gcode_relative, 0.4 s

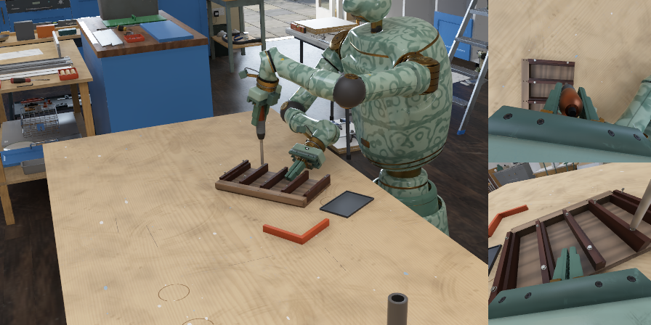R 499 125 783, 80 38 -46, 43 -90 -1, 3. L 562 31 956, 15 -26 -95, -87 -50 0, 30. Base. Camera 1199 1855 1598, -28 -88 -38, -94 32 -6

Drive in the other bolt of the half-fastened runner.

T1 G91 G1 X0.0 Y0.0 Z0.0 A0.0 B0.0 C0.0 S6.5
T2 G91 G1 X43.3 Y34.8 Z17.6 A0.0 B0.0 C0.0 S19.9
